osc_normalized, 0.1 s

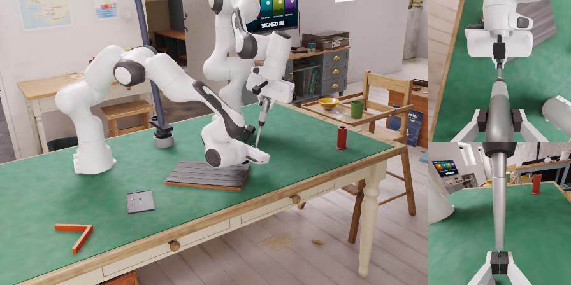R 493 196 91, -35 91 -23, 93 32 -16, 1. L 508 247 279, -9 -22 -97, -93 -32 16, 30. Camera 1823 -744 797, -81 45 -38, 51 86 -5

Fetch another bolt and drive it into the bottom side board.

[0.001, 0.003, 0.010, 0.000, 0.000, 0.000, 1.00, 0.000, 0.000, 0.000, 0.000, 0.000, 0.000, 1.00]
